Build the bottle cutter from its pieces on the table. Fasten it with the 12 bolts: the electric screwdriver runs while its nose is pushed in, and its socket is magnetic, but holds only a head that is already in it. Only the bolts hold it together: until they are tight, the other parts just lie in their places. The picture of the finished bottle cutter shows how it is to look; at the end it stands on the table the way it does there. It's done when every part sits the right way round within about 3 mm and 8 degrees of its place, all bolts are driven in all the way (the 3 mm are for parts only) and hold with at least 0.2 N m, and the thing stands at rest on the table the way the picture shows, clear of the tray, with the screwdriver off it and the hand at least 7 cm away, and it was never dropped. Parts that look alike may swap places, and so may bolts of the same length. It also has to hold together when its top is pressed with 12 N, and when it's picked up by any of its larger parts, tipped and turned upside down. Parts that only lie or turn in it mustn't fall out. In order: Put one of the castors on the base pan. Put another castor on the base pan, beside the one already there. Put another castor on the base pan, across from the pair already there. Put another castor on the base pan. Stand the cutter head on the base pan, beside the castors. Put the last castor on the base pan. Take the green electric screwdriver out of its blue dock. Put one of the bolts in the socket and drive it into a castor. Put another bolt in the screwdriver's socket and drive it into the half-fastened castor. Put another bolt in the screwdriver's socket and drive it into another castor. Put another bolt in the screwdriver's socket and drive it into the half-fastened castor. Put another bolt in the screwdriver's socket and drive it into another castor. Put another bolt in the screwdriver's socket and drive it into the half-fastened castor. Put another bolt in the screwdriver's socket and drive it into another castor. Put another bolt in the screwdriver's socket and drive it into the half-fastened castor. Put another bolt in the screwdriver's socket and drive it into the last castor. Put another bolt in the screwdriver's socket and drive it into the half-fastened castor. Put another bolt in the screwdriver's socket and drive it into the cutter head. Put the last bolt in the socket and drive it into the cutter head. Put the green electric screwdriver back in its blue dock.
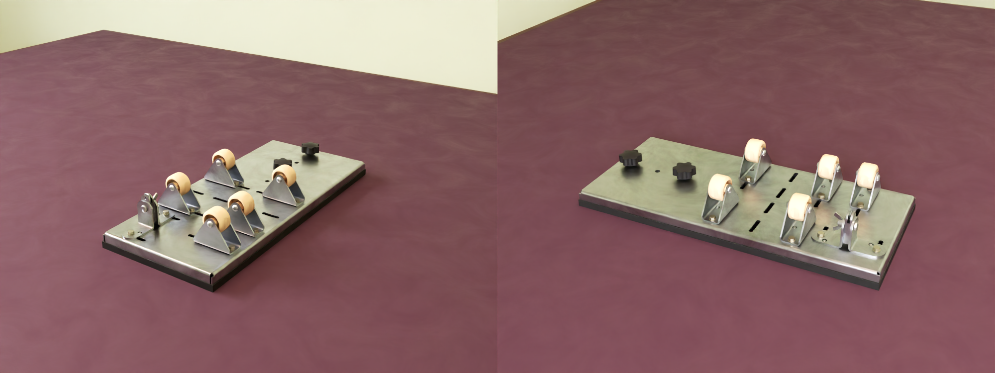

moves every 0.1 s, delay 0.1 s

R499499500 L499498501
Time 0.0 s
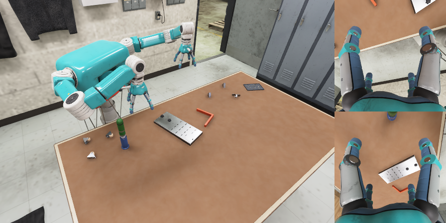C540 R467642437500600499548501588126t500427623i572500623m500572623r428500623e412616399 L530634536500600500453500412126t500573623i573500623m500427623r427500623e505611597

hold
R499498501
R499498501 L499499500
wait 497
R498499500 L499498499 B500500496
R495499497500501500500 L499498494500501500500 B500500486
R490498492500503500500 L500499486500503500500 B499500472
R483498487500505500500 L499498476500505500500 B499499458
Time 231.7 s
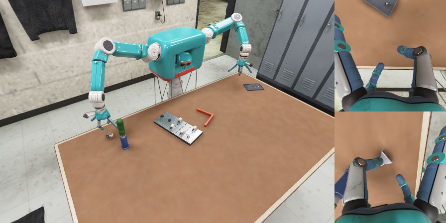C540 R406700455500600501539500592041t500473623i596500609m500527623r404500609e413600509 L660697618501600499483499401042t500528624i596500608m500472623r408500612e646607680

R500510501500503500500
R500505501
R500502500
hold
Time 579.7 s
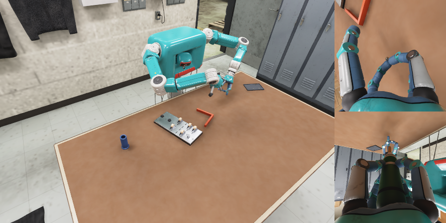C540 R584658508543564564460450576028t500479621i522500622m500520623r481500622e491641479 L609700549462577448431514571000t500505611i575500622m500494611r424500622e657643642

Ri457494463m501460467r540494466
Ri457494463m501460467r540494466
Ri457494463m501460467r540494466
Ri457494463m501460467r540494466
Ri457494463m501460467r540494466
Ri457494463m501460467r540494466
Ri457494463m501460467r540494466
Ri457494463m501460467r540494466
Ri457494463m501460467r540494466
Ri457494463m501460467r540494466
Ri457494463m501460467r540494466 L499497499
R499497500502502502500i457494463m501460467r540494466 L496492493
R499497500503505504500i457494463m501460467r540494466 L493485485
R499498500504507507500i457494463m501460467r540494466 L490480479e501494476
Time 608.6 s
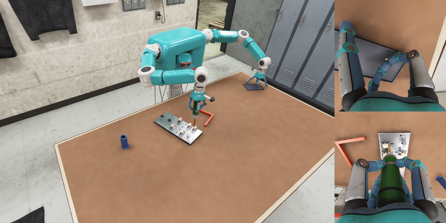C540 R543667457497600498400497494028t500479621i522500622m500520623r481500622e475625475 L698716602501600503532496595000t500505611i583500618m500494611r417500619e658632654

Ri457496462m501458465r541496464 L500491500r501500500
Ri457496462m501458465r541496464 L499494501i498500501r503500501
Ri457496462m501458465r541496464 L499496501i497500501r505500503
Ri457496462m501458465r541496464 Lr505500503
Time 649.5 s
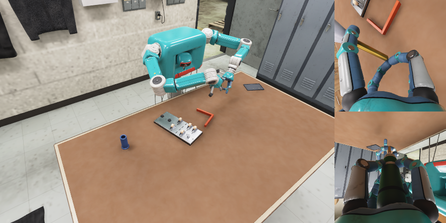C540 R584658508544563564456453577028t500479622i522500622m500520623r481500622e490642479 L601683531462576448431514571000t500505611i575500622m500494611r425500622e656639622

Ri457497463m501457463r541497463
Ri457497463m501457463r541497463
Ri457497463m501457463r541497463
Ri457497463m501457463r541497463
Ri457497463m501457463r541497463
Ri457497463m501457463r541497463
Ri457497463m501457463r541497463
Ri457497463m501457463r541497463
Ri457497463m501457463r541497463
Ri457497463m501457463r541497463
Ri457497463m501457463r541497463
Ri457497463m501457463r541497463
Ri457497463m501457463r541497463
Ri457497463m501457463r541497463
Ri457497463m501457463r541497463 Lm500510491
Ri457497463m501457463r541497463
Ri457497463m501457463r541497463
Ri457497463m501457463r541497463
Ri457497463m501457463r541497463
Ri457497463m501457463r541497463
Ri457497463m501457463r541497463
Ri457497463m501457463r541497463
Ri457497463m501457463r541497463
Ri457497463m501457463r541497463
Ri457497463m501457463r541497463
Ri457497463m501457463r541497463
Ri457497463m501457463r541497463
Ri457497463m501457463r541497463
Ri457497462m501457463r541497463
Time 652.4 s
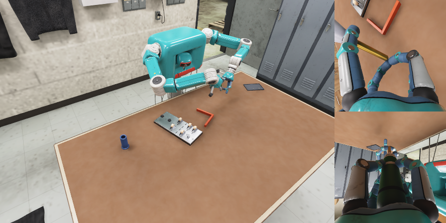C540 R584658508544563564456453577028t500479622i522500622m500520623r481500622e490642479 L601683531462576448431514571000t500505611i575500622m500494611r425500622e656639622

Ri457497462m501457463r541497463
Ri457497463m501457463r541497463
Ri457497463m501457463r541497463 L499498500501499500500
Ri457497462m501457463r541497463 L498498500501498501500
Ri457497462m501457463r541497463 L498498499501498501500
Ri457497463m501457463r541497463 L498498500501498501500
Ri457497463m501457463r541497463 L498498500
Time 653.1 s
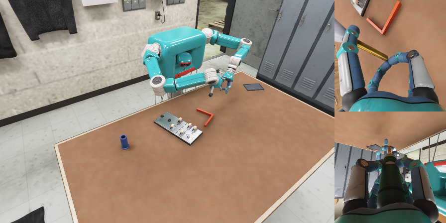C540 R584658508544563564457453577028t500479622i522500622m500520623r481500622e490642479 L601683530462577448430512570000t500505611i575500622m500494611r425500622e655639621

Ri457497463m501457463r541497463 Lm500508493
Ri457497463m501457463r541497463 L499498500498503498500t500498499m500504497
Ri457497463m501457463r541497463 L500498500496507496500t500501500m500499500
Ri457497463m501457463r541497463 L500498500496507496500t500502500m500498500
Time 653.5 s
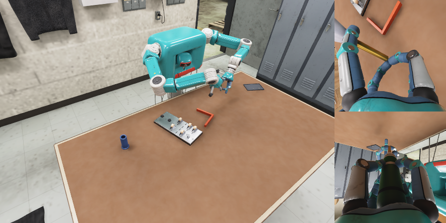C540 R584658508544563564457453577028t500479622i522500622m500520623r481500622e490642479 L600683530462577448430513570000t500505611i575500622m500494611r425500622e655639621

Ri457497463m501457463r541497463 L500499501498504497500t500503500m500497500
R498496499i457497463m501457463r541497463 L502502505t500504500m500496500
R496493497i457497463m501457463r541497463 L505507510500500500500t500504500m500496500
R495491495i457497463m501457463r541497463 L506511515i504500498r496500498
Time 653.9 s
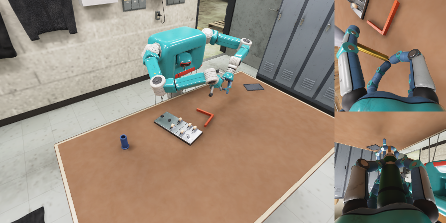C540 R584658508544563564456453577028t500479622i522500622m500520623r481500622e490642479 L601684530462577448436518574003t500508611i575500622m500491611r425500622e656639622

R495491494500499500500i457497463m501457463r541497463 L506513518500499501500t500502500i512500493r489500494
R494493493499499500500i457497463m501457463r541497463 L507518525502497501500i514500492r486500492e504503524
R494494494497498499500i457497463m501457463r541497463 L510522531503496502500i514500492r486500491
R492496492493495498500i457497463m501457463r541497463 L516521533506491505500i511500493r490500493
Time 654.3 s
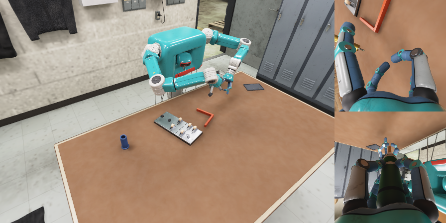C540 R582655505543564564456453577028t500479622i522500622m500520623r481500622e489640478 L604690538462577448434517573009t500511611i584500617m500489611r416500618e657640630

R489498488490493498500i457497463m501457463r541497463 L524518531511484508500i507500494r492500494
R486501484486490497500i457497463m501457463r541497463 L533513527516476511500
R484502481482487497500i457497463m501457463r541497463 L540508523520469513500i502500498
R482501479481484497500i457497463m501457463r541497463 L543505522522466513500i502500498r499500499
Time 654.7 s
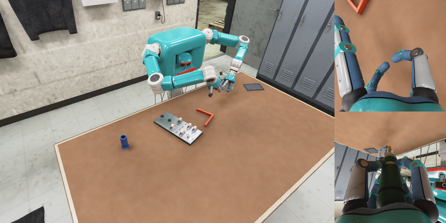C540 R577656499539571558446466577028t500479622i522500622m500520623r481500622e487637477 L614699551465580452418498557010t500512611i593500611m500489611r405500610e658640643

R481501477480482497500i457497463m501457463r541497463 L545504521522464512500i502500498
R480502477480481498500i457497463m501457463r541497463 L545504521521463511500
R480502477481480500500i457497463m501457463r541497463 L545504521520462509500i502500498r499500499e501486508
R481501477481480500500i457497463m501457463r541497463 L545503521519461508500i505500496r498500498
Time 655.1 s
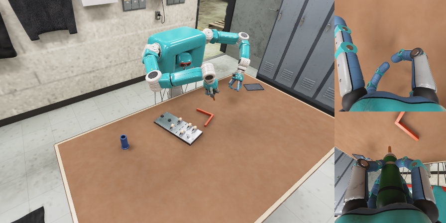C540 R569658489529585544426490567028t500479622i522500622m500520623r481500622e485632476 L634702560472588462404471502010t500512611i592500612m500489611r405500610e658635650

R481502477482479501500i457497463m501457463r541497463 L545503520518460507500
R481502477482478502500i457497463m501457463r541497463 L545504520517459506500
R482502478483478503500i457497463m501457463r541497463 L545504520516460505500
R481503478485478504500i457497463m501457463r541497463 L545504521515459504500
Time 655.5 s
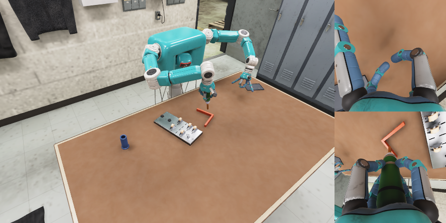C540 R561660478516595526409504541028t500479622i522500622m500520623r481500622e483628476 L654704569481595474426468441010t500512611i595500610m500489611r405500610e658631652

R481502479486479505500i457497463m501457463r541497463 L544504520514458502500
R483502481487480506500i457497463m501457463r541497463 L545504520514458500500
R486502483489482506500i457497463m501457463r541497463 L545504521513458500500
R489501487492487505500i457497463m501457463r541497463 L544504520511458498500
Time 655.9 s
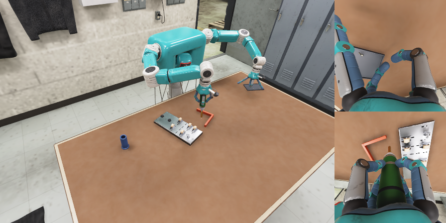C540 R553663469503600508401502510028t500479622i522500622m500520623r481500622e482625475 L674707578489598486478484404010t500512611i596500609m500489611r405500610e658630651

R492500491495491503500i457497463m501457463r541497463 L542504519510459497500
R495501495497494502500i457497462m501457463r541497463 L535504517508466496500
R497503498i457497462m501457463r541497463 L527504513506474497500e500501489
R498503500i457497463m501457463r541497463 L516504508503484498500
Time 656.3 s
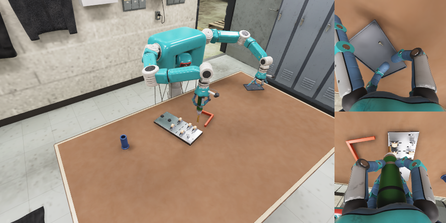C540 R549664464497600500400497494028t500479622i522500622m500520623r481500622e481624475 L693710587497600497535498406010t500512611i596500609m500489611r405500610e659632647

R499502501i457497463m501457463r541497463 L506506503501493498500
Ri457497463m501457463r541497463 L500506501
R500499501i457497462m501457463r541497463 L499503501
R500499501i457497462m501457463r541497463 L499501501
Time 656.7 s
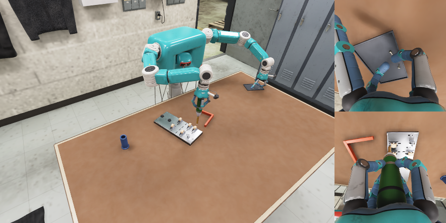C540 R549666463496600500400496494028t500479622i522500622m500520623r481500622e480624475 L697712588500600500549500413010t500512611i596500609m500489611r405500610e659633645

Ri457497463m501457463r541497463
Ri457497463m501457463r541497463
Ri457497463m501457463r541497463
Ri457497462m501457463r541497463
Ri457497462m501457463r541497463
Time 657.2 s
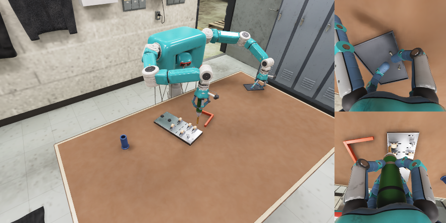C540 R549667463496600500400496494028t500479622i522500622m500520623r481500622e481625475 L697713588500600500549500413010t500512611i596500609m500489611r405500610e659633645

Ri457497463m501457463r541497463
Ri457497463m501457463r541497463
Ri457497463m501457463r541497463
Ri457497462m501457463r541497463
Ri457497462m501457463r541497463
Ri457497463m501457463r541497463
Ri457497463m501457463r541497463
Ri457497463m501457463r541497463
Ri457497462m501457463r541497463
Ri457497462m501457463r541497463
Ri457497463m501457463r541497463
Ri457497463m501457463r541497463
Ri457497463m501457463r541497463
R499499501i457497462m501457463r541497463
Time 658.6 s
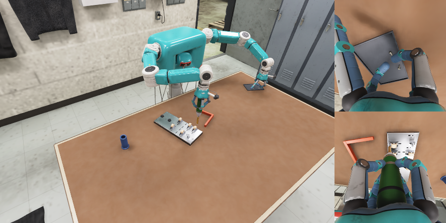C540 R549667463496600500400496494028t500479622i522500622m500520623r481500622e481625475 L697713588500600500549500413010t500512611i596500609m500489611r405500610e659633645

R498504501i457497462m501457463r541497463
R498510500i457497463m501457463r541497463
R499512500i457497463m501457463r541497463
R500511501i457497463m501457463r541497463
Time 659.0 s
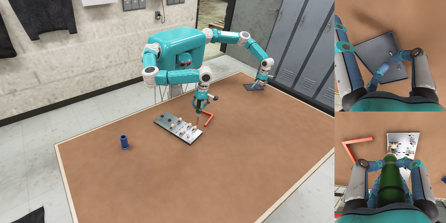C540 R549670463496600500400496494028t500479622i522500622m500520623r481500622e480626475 L697713588500600500549500413010t500512611i596500609m500489611r405500610e659633645

R500508501i457497462m501457463r541497463
R499506501i457497462m501457463r541497463
R499503501i457497463m501457463r541497463
R499501501i457497463m501457463r541497463
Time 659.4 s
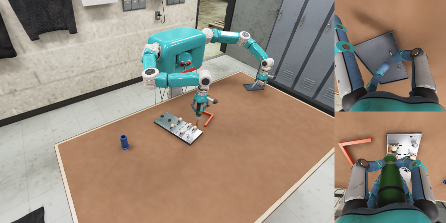C540 R549675463496600500400496494028t500479622i522500622m500520623r481500622e480628475 L697713588500600500549500413010t500512611i596500609m500489611r405500610e659633645

R499500501i457497463m501457463r541497463
R499500501i457497462m501457463r541497463
Ri457497462m501457463r541497463
R500499501i457497463m501457463r541497463
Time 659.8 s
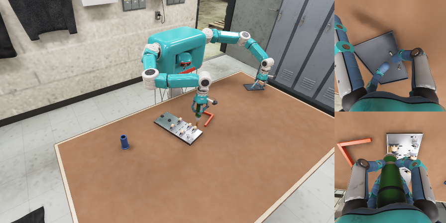C540 R549676463496600500400496494028t500479622i522500622m500520623r481500622e480629475 L697713588500600500549500413010t500512611i596500609m500489611r405500610e659633645

R500500501i457497463m501457463r541497463
R499500501i457497463m501457463r541497463
Ri457497463m501457463r541497463
Ri457497463m501457463r541497463
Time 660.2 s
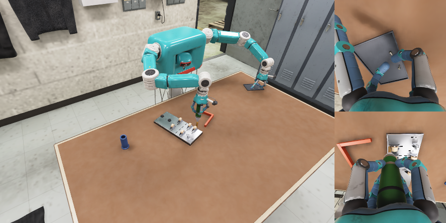C540 R549677463496600500400496494028t500479622i522500622m500520623r481500622e480629475 L697713588500600500549500413010t500512611i596500609m500489611r405500610e659633645

Ri457497463m501457463r541497463
Ri457497463m501457463r541497463
Ri457497463m501457463r541497463
Ri457497463m501457463r541497463
Ri457497463m501457463r541497463
Ri457497463m501457463r541497463
Ri457497462m501457463r541497463
Ri457497463m501457463r541497463
Ri457497463m501457463r541497463
Ri457497463m501457463r541497463
Ri457497463m501457463r541497463
Ri457497463m501457463r541497463
Ri457497463m501457463r541497463
Ri457497463m501457463r541497463
Ri457497463m501457463r541497463
R500498501i457497463m501457463r541497463
R500495500i457497463m501457463r541497463
R500493500i457497463m501457463r541497463
Ri457497462m501457463r541497463
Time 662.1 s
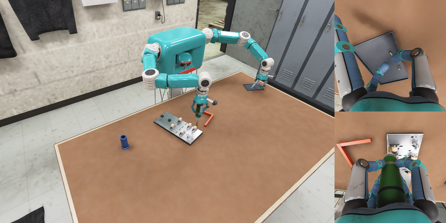C540 R549677463496600500400496494028t500479622i522500622m500520623r481500622e480629475 L697713588500600500549500413010t500512611i596500609m500489611r405500610e659633645

Ri457497462m501457463r541497462
R499498500i457497463m501457463r541497463
R499499500i457497463m501457463r541497463
R499499501i457497463m501457463r541497463
